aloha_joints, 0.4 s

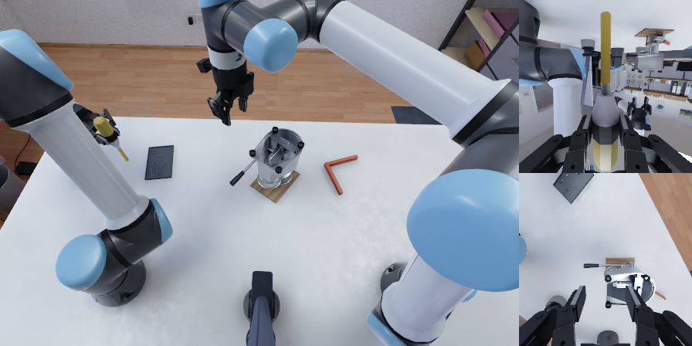R joints 43 14 74 88 90 -11, 409 83 348, 0 -1 -100, 80 -59 0, 56. L joints -43 27 95 32 72 0, 414 466 234, -50 -87 0, 87 -50 -1, 34. Camera -91 2 850, 53 2 -85, 3 -100 0
[-0.746, 0.467, 1.666, 0.561, 1.258, 0.005, 0.39, 0.744, 0.252, 1.284, 1.532, 1.570, -0.189, 0.65]

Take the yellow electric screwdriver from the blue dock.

[-0.540, 0.439, 1.713, 0.580, 1.157, 0.000, 0.28, 0.764, 0.388, 1.078, 1.467, 1.568, 0.056, 0.65]
